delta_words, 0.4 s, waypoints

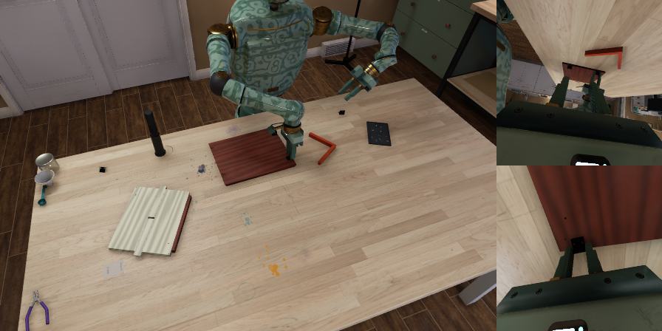R 164 997 960, 4 99 -12, -35 13 93, 23. L 399 853 1169, -71 67 -24, 32 0 -95, 38. Base. Camera 1030, -1 74 67, 100 1 0

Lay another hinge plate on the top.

R left 2 down 2 away 2 tipaway 0 close 23 L right 0 B500500500
